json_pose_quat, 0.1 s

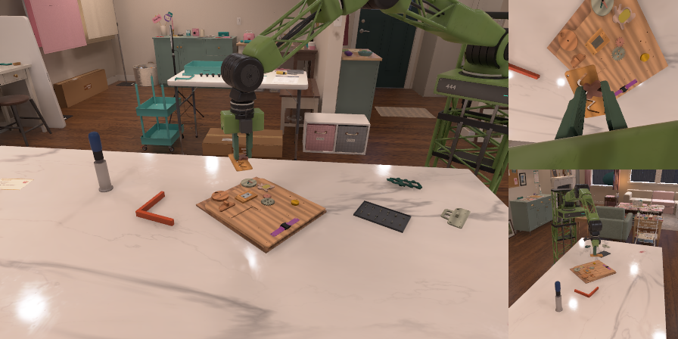R 1104 -273 189, 1 0 -100, -91 42 -1, 26. Base. Camera 1659 389 593, -60 -66 -45, -74 67 0
{"arm": {"position": [1.104, -0.273, 0.189], "rotation": [0.002, -0.538, 0.843, -0.003], "gripper": 0.026}, "base": [0.000, 0.000, 0.000]}

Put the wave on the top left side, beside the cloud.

{"arm": {"position": [1.103, -0.262, 0.157], "rotation": [0.006, -0.412, 0.911, -0.004], "gripper": 0.016}}
